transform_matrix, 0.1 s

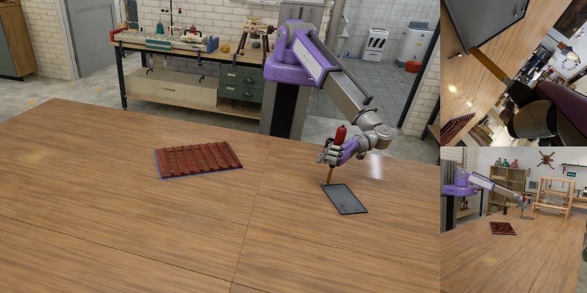R 691 150 129, -11 -99 -11, 98 -9 -19, 0, tips 36 64 103, 19 31 74, 5 29 74, -9 26 68, -20 28 66. Base. Camera 1623 38 663, -83 -20 -52, -27 96 5
matrix: -0.182 0.977 -0.109 0.691 0.128 -0.086 -0.988 0.150 -0.975 -0.194 -0.110 0.129; gripper: 0.000; thumb: 0.036 0.064 0.103; index: 0.019 0.031 0.074; middle: 0.005 0.029 0.074; ring: -0.009 0.026 0.068; little: -0.020 0.028 0.066
base: 0.000 0.000 0.000

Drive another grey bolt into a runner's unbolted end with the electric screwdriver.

matrix: -0.182 0.977 -0.109 0.691 0.125 -0.087 -0.988 0.143 -0.975 -0.193 -0.106 0.132; thumb: 0.033 0.067 0.102; index: 0.020 0.031 0.071; ring: -0.009 0.026 0.067; little: -0.018 0.030 0.053
